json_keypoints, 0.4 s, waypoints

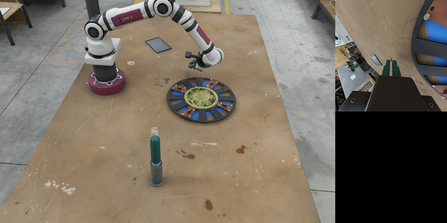R 391 121 817, -37 67 -64, -23 -73 -64, 6. Camera 385 -996 1563, -7 72 -69, 100 10 0
{"arm": {"points": [435.9, 40.7, 893.4, 394.0, 131.0, 825.3, 387.9, 111.9, 808.7]}}

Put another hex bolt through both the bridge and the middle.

{"arm": {"points": [438.5, -38.9, 884.4, 420.4, 64.3, 825.0, 405.7, 54.5, 815.7]}}
